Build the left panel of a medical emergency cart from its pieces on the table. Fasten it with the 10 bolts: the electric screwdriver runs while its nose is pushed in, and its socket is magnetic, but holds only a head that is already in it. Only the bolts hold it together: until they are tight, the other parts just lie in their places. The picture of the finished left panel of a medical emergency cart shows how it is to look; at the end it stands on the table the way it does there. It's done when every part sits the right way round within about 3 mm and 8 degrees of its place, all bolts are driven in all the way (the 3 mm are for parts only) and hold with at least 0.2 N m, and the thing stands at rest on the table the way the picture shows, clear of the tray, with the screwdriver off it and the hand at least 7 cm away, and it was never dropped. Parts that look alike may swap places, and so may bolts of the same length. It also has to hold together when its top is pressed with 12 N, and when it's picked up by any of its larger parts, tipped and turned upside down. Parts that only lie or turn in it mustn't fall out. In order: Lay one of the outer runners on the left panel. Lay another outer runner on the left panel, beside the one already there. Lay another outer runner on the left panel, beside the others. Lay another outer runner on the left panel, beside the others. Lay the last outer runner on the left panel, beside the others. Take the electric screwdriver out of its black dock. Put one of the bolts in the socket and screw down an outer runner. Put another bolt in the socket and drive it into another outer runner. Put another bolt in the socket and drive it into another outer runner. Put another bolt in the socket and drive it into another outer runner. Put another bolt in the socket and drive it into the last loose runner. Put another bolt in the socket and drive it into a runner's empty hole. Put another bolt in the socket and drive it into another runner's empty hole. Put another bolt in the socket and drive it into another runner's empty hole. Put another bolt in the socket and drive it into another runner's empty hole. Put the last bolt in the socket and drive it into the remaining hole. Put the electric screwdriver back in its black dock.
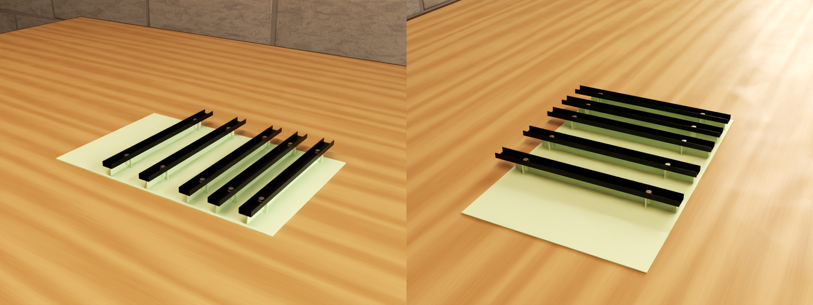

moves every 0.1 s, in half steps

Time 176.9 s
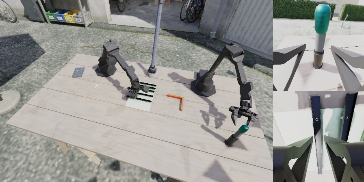C547 R491729443504600498531500595024 L647699357456527414411499546055

R488420479492506494500
R468420469494512494500
R443424456494518494496
R413432444492526494500
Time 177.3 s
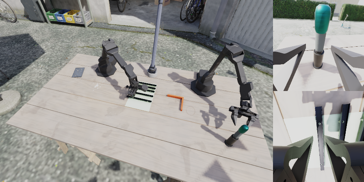C547 R487724442504600499534500594020 L647699357456527414411499546055

R391438436492532494496
R375450440492536494500
R365458447492536496496
R362464455492536496500
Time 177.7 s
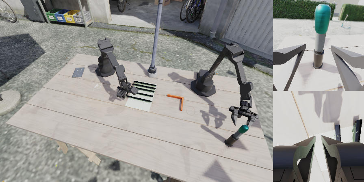C547 R469720433504600497550500587012 L647699357456527414411499546055

R360464462492536496500
R357464467492538496500
R355464474493538498500
R354466481493538498500
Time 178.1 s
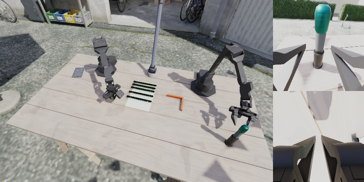C547 R446719428503600496566500575012 L647699357456527414411499546055

R357468490493538498503
R358472499493538498500
R358472507493540498500
R357472516493540498496
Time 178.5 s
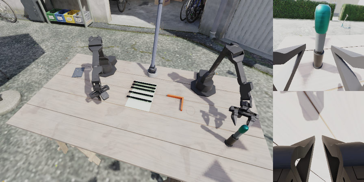C547 R423719428502600496580500560015 L647699357456527414411499546055

R357470522493540498500
R358468530492540501500
R363468537492540501500
R366472547492540501500
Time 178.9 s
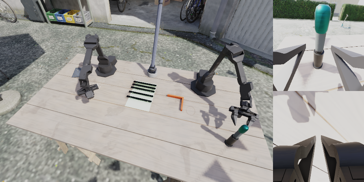C547 R401718433502600495591500542011 L647699357456527414411499546055

R367474557494542500500
R368476565494542502500
R373476574494544502500
R377476579494542502500
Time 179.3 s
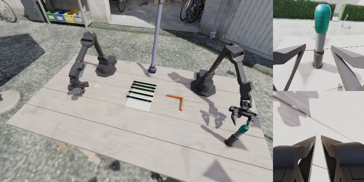C547 R380718444501600495598500521011 L647699357456527414411499546055

R382478586494544502500
R384480593494544502500
R391484599492546503500
R401484606495546504500
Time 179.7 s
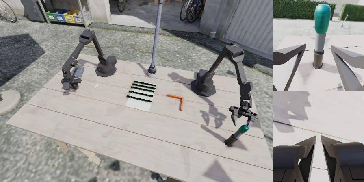C547 R361717458500600495600500498011 L647699357456527414411499546055

R412486611495546504500
R421484614495546504500
R429486620495546504500
R435486629495548504500
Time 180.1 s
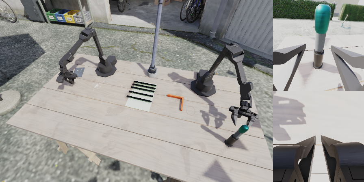C547 R348718477498600495596500473011 L647699357456527414411499546055

R443488634497550503500
R452490637498550505500
R464492640498552505500
R474494645498552505500
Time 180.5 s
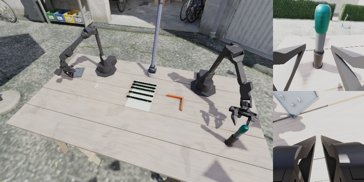C547 R340718499497600496586500448011 L647699357456527414411499546055

R485496647498552505500
R496500647498554505500
R508504639499552504500
R515510624499550504500
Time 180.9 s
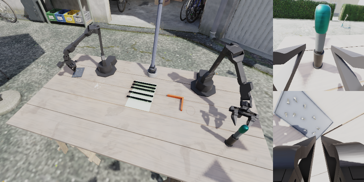C547 R339720522496600497567501426011 L647699357456527414411499546055

R520518601499542503500
R520526576499532503500
R517528549501522502500
R511524526501514502500
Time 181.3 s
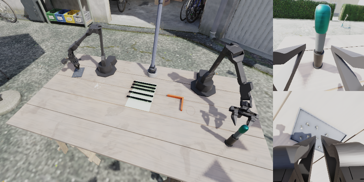C547 R343724536496600498552500414011 L647699357456527414411499546055

R504518511
hold
hold
R499500504
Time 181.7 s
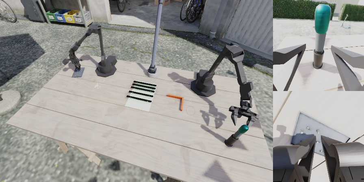C547 R344727537495600498550501413011 L647699357456527414411499546055

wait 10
L502482493
L500482487495500498500
L493486479
L484488467
L473492454495502498500
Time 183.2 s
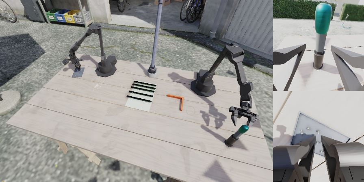C547 R344727537495600498550501413011 L647700356456527414411499545055

L466494446
L468492443
L472488448494502500500
L481484458
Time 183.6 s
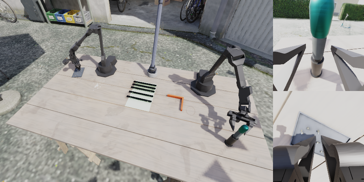C547 R344727537495600498550501413011 L641701349455527415411499546055

L489482468
L494482477
hold
L498482488496500499500
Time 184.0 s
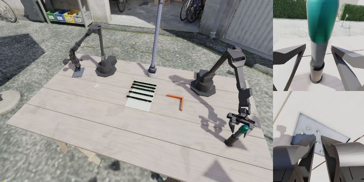C547 R344727537495600498550501413011 L640702346455527415411499546055

hold
L499480490496500499460
L499480490496500499460
L499480492496500499460
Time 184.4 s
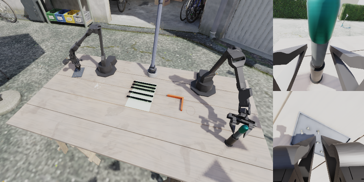C547 R344727537495600498550501413011 L640702346455527415411499546045

L497480492494500500460
L497480492494500500464
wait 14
L499476492
L499464492491500499500
L501452491489500500500
L501446491
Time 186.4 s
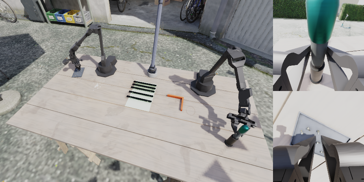C547 R344727537496600498550501413011 L640702346455527415411498546029

L501440491
L501426491
L501412491
L501390491
